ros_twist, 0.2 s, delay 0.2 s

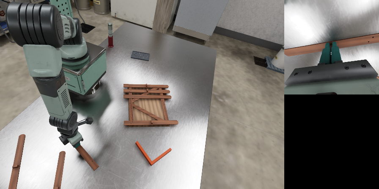R 203 -356 20, 0 0 -100, 94 -35 0, 8. Camera 527 -560 773, -16 64 -75, 92 37 12

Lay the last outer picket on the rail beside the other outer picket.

twist: {linear: {x: 0.000, y: -0.001, z: 0.018}, angular: {x: 0.00, y: 0.00, z: 0.00}}
gripper: {position: 0.000}
